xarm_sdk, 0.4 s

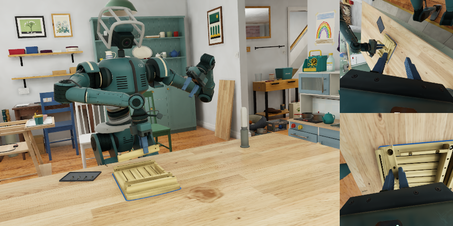R 488 -171 97, 1 6 -100, 99 -13 0, 13. L 376 171 299, 0 -70 -71, 0 71 -70, 48. Base. Camera 1558 -782 447, -81 57 -16, 58 81 -8
right.set_servo_cartesian([488.2, -171.5, 97.2, -179.9, -3.4, 82.7])
right.set_gripper_position(97)
left.set_servo_cartesian([376.1, 171.1, 299.4, -135.2, 0.2, -180.0])
left.set_gripper_position(370)
base.move(0.0, 0.0, 0.0)

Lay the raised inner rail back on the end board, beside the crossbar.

right.set_servo_cartesian([493.7, -183.5, 67.7, -180.3, 0.2, 74.1])
right.set_gripper_position(0)
left.set_servo_cartesian([376.2, 171.1, 299.6, -135.2, 0.2, -180.0])
